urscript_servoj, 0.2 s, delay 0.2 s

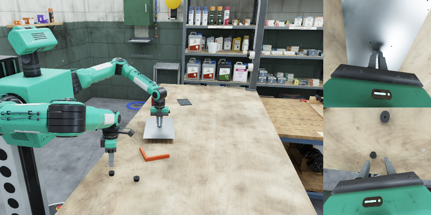R joints 103 21 -114 121 -87 69 76, 419 -36 87, -2 -3 -100, 35 -94 2, 44. L joints 106 71 -123 103 90 -71 -49, 531 467 55, 0 0 -100, 98 19 0, 7. Torso joints 557. Base. Camera 850 -977 720, -19 92 -35, 98 21 0
servoj([1.8062, 0.3599, -1.9839, 2.1075, -1.5173, 1.2046, 1.3254]) # right
rq_move(154) # right
servoj([1.8424, 1.2408, -2.1477, 1.7955, 1.5766, -1.2394, -0.8488]) # left
rq_move(238) # left
set_torso([0.557])
set_base([0.000, 0.000, 0.0000])

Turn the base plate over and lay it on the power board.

servoj([1.7619, 0.3213, -2.0193, 2.1228, -1.6197, 1.1441, 1.2529]) # right
servoj([1.8487, 1.2430, -2.1449, 1.7985, 1.5790, -1.2479, -0.8485]) # left
rq_move(255) # left
set_torso([0.555])
set_base([0.000, 0.000, -0.0001])
